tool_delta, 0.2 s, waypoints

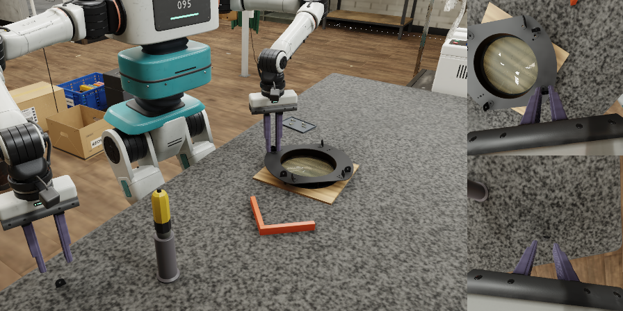R -353 578 607, 0 100 1, -83 0 -56, 38. L 116 583 1082, 5 100 -1, -99 5 -13, 17. Base. Camera 1400, 0 49 87, 100 0 0

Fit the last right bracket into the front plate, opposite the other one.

L500500500500500500515 B500500500
